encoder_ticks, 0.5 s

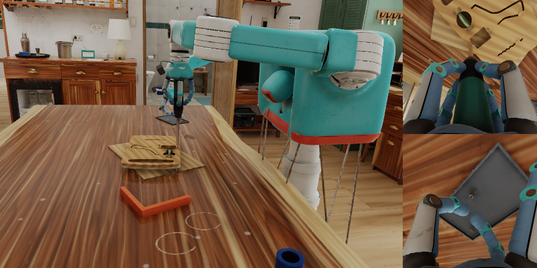R joints 42 85 -57 91 -87 64 -15, 438 -514 794, 9 8 -99, -87 -49 -12, 8, tips 0 -10 111, 94 0 110, 0 11 111, -96 0 108. L joints 98 15 -72 79 -86 92 86, 423 -57 952, 1 0 -100, 100 4 1, 24, tips 0 19 122, 16 0 123, 0 -19 123, -22 0 123. Torso joints 393. Base. Camera 477 953 1166, -12 -95 -30, -99 12 5
2531,3016,1394,3079,1060,2774,1873,8,0,-10,111,94,0,110,0,11,111,-96,0,108,3161,2222,1233,2947,1064,3096,3021,24,0,19,122,16,0,123,0,-19,123,-22,0,123,393,0,0,2048

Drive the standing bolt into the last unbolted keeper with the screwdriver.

2531,3016,1394,3079,1060,2774,1874,7,0,-10,111,97,0,107,0,11,111,-96,0,109,3160,2224,1232,2954,1062,3094,3026,10,-1,-9,103,-20,0,92,-4,19,94,18,0,93,393,0,0,2048
